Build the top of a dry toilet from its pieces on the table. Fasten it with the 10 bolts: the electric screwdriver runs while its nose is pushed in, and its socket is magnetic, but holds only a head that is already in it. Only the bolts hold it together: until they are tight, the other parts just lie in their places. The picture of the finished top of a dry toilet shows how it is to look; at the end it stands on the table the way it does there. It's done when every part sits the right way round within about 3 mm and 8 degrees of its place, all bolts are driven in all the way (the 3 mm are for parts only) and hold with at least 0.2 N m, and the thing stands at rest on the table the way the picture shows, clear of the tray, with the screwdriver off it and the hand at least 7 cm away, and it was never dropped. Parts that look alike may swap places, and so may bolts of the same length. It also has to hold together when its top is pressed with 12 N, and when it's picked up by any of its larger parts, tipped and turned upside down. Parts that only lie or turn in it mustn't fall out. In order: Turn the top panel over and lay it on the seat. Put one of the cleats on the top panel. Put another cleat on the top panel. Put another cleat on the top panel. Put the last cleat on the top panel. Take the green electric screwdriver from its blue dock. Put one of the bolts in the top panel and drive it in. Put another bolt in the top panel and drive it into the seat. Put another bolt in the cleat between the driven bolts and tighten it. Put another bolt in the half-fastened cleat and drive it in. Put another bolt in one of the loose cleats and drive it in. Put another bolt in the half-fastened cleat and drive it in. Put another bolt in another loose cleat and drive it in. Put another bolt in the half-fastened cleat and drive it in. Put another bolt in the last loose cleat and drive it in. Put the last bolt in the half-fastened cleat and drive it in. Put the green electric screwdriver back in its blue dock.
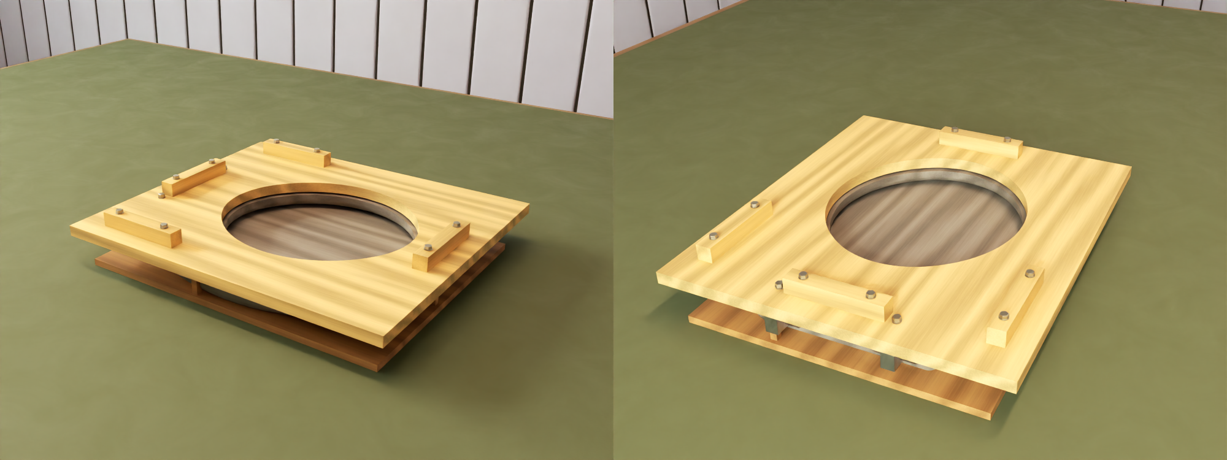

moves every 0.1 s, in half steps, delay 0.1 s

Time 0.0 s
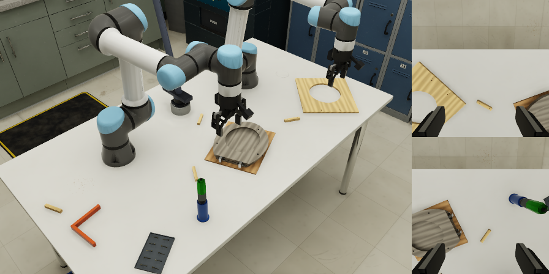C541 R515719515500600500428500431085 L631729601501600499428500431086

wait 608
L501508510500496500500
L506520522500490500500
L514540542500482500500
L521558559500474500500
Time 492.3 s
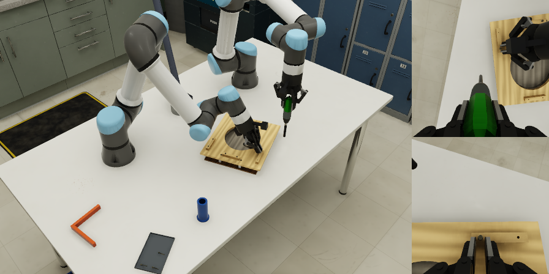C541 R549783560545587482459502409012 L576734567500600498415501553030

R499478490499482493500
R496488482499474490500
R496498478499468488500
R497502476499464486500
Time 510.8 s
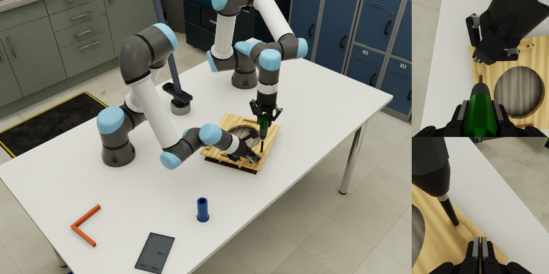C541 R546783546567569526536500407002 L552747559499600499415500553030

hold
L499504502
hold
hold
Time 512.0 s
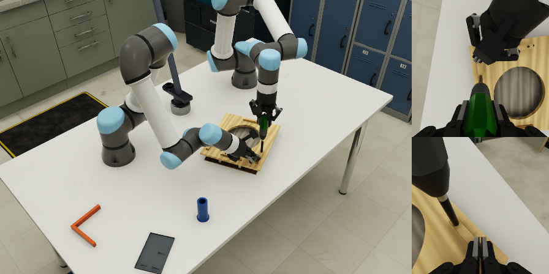C541 R546783546567569526536500407002 L552748559499600498415500552030

hold
hold
L500506500
L500508500
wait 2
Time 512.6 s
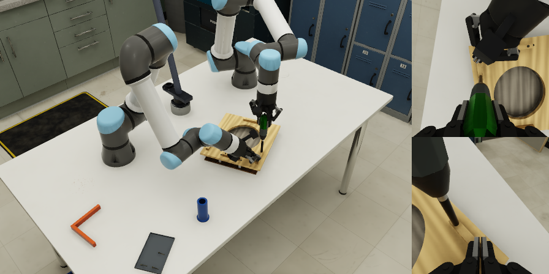C541 R546783546567569526536500407002 L552748559499600498415500552030

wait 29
R496490498 L502498501
R492476498 L501486503
R486462497502502501500 L503476511498500499500
R480454494504504502518 L506464522
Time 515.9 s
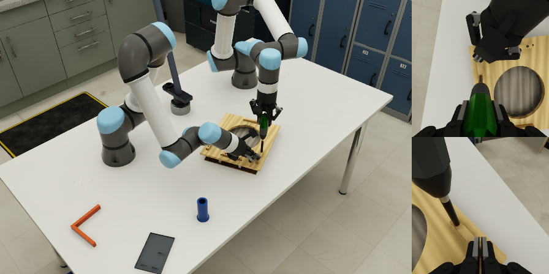C541 R545781546568569526536500407002 L552747559499600498415500552030

R476460485511510501500 L517464548
R472476476517518502500 L528474574
R468488467520526504500 L534480589
R467490464523528503500 L537482592
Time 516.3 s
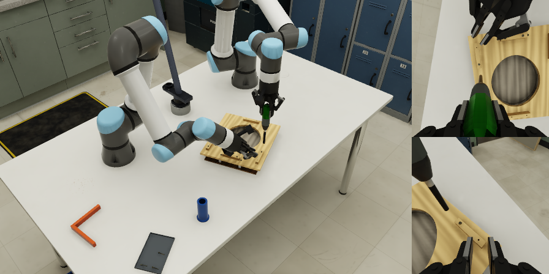C541 R540773542569568525528507404020 L556741569500600497415501553030

R468492462525528504500 L535482591
R468494462525528504500 L532482592
R467492464523528503500 L529484589
R466490466523528503500 L527488580
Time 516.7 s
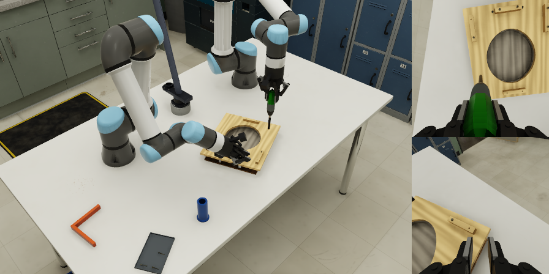C541 R532771533573565522504527404020 L564737592500600497415501553030

R465488468525528504500 L517492552
R463490467525528504500
R463492467523528503500 L501498503
R466494466523530503500
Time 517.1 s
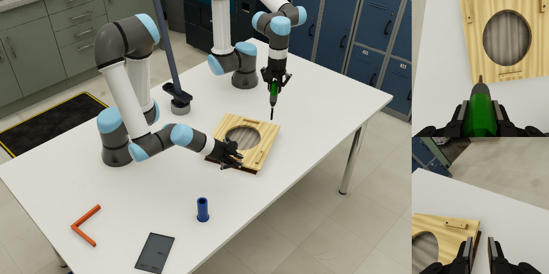C541 R524768526575564518483544412020 L567736601500600497415501552030

R466494466525530504500
R466494466525528504500
R465492468523528503500
R463492467523528503500
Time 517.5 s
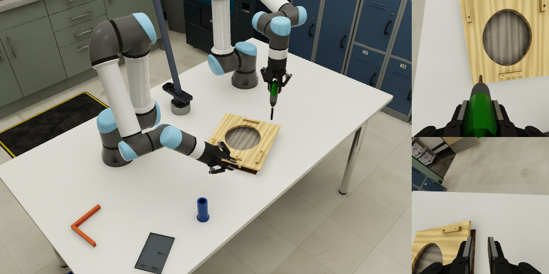C541 R516767519577563513464559427020 L567736601500600498415501553030

R464490465523528503500
R464490465525528504500
R464490465525528504500
R464492465523528503500
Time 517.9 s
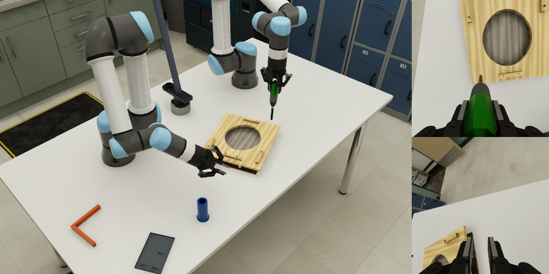C541 R508765511578563508449569449020 L567736601500600498415501553030

R465492463522528505500
R464492462524530506500
R464492462525530504500
R465494463524528502500
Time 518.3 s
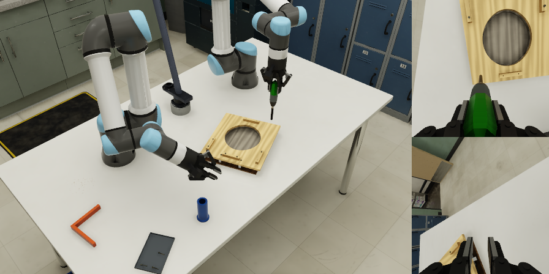C541 R501763503577564502438574474020 L567736601500600498415501553030

R465496463524528502500
R466500466525528500500
R467504469526526498500
R465506468524526497500
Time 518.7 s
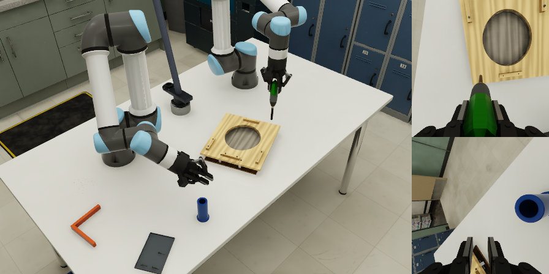C541 R493762495577564498436577502020 L567736601500600498415501553030

R463508467524526497500
R464510465525526495500
R465514463526528494500
R466514466526526494500
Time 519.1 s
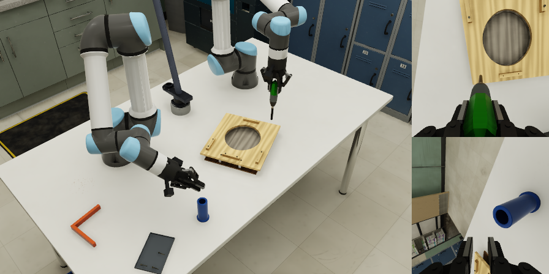C541 R486764489578563496440576526020 L567736601500600498415501553030

R466514466526526494500
R464516465526526494500
R462516466526526494500
R464512465526526494500
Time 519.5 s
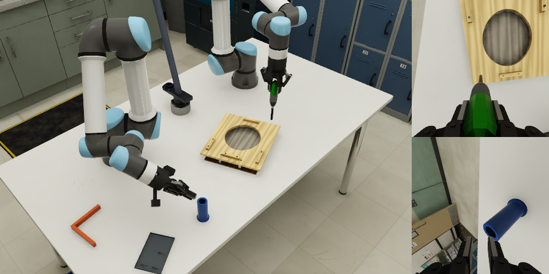C541 R478768480580560492453570555020 L567736601500600498415501553030

R464512465525528495500
R463512467525528495500
R465514468524526493500
R466514466524526493500
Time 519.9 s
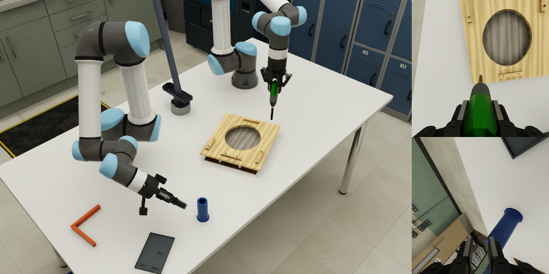C541 R470770473580558487470559575020 L567736601500600498415501553030

R464514465526526494500
R463512464526526494500
R463512464526528494500
R464514465526528494500
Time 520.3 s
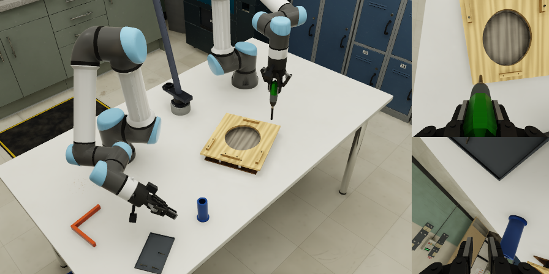C541 R463773466581557483486545588020 L567736601500600498415501553030

R465514463524526493500
R467516464524526493500
R464516465526528494500
R465514468525526495500
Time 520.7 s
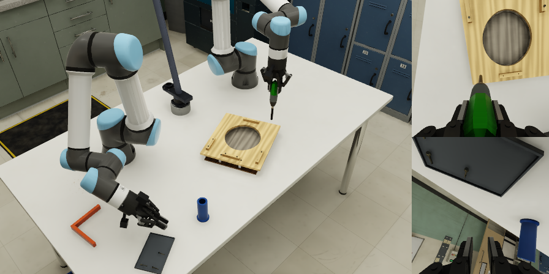C541 R455776458580557478507527596020 L567736601500600498415501553030

R465512468525526495500
R466512466524526493500
R473520470519522494500
R483530477515516497500
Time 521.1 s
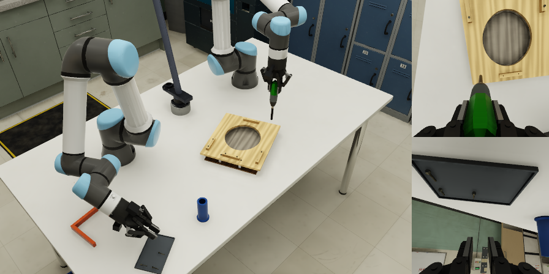C541 R447779450577558474528506596020 L567736601500600498415501553030

R496532486508510498500
R506528494
R507518499
R503506499
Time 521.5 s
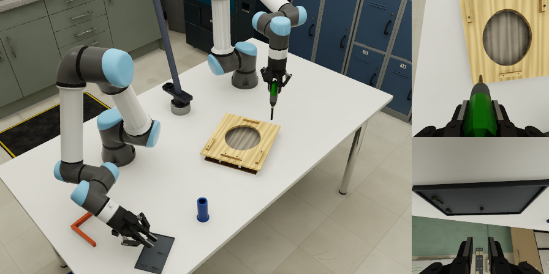C541 R447786447577558472534500594020 L567736601500600498415501553030

hold
hold
hold
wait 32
R503506499500500500491
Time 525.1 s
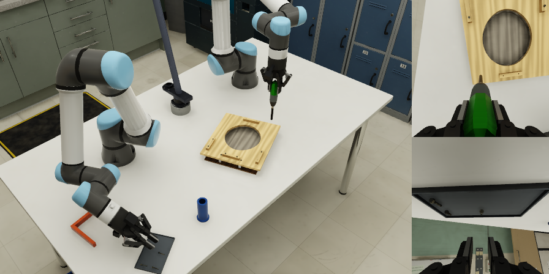C541 R447786447576558472534501594020 L567736601500600498415501553030

R507516499
R513530498
R516540495
R516540495
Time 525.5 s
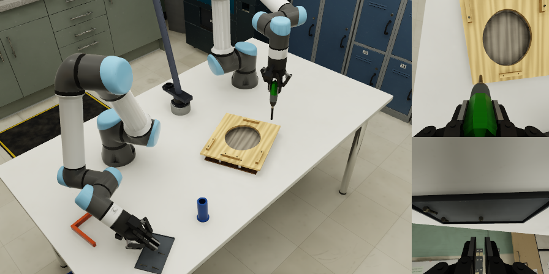C541 R449791447576558472534500594011 L567736601500600498415501553030

R510530499
R502516501500502500500
hold
hold
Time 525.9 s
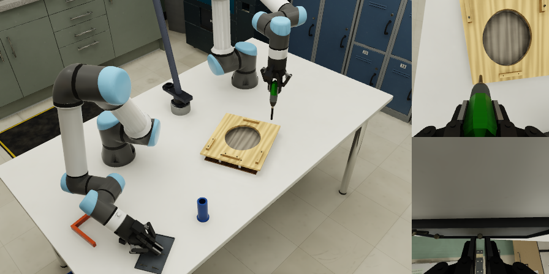C541 R451796447576558472535500594011 L567736601500600498415501553030

hold
R500500500500500500489
hold
hold
hold
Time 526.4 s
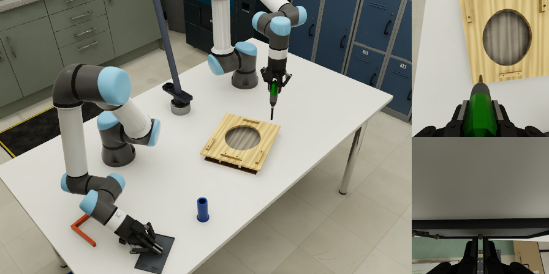C541 R450796447576558472535500594006 L567736601500600498415501553030

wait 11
R498494499
R498482499
R501464503
R503444506501498503500
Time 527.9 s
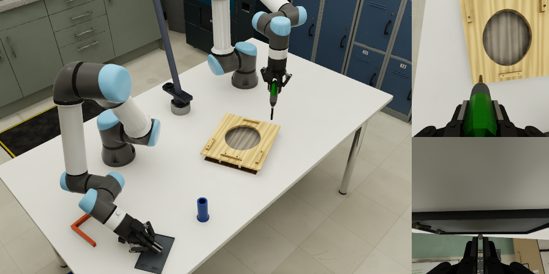C541 R450792447576558471535500594006 L567736601500600498415501553030

R517434516501498507500
R536440531501496514500
R551448545504494522500
R558452556505494525500
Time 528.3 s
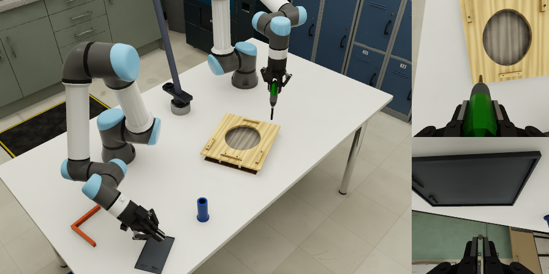C541 R455781451572564473533502594006 L567736601500600498415501552030

R563456564505494528500
R568458568505492528500
R566456567503492529500
R564454566503492529500
